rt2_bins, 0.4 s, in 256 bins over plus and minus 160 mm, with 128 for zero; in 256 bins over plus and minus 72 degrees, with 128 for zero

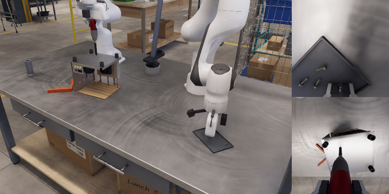R 355 -129 1112, -1 -1 -100, 0 100 -1, 34. L 406 576 776, 0 1 -100, -97 -26 0, 6. Camera 1266 853 1408, -71 -51 -48, -58 81 0

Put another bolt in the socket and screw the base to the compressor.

0 129 129 127 128 128 128 254 131 125 129 128 128 128 255
